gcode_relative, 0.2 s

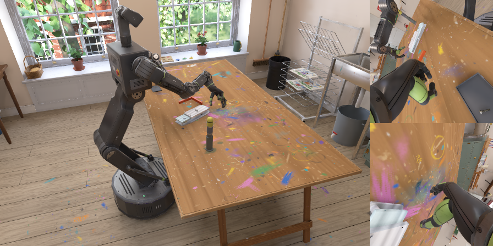R 558 -185 60, -38 -62 -68, 92 -23 -31, 86, tips 15 -4 124, 24 97 125, 7 98 125, -10 40 66, -21 39 59. L 397 325 73, 27 -4 -96, 17 98 0, 4, tips 18 -34 106, 18 -61 107, 6 -44 74, -10 -40 66, -21 -39 59. Base. Camera -438 -1491 980, 41 73 -55, 86 -50 -3

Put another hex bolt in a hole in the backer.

T1 G91 G1 X0.1 Y-1.0 Z0.9 A-0.1 B0.2 C0.1 S86.5
T2 G91 G1 X-13.3 Y39.9 Z-8.0 A1.3 B7.1 C-1.3 S3.6
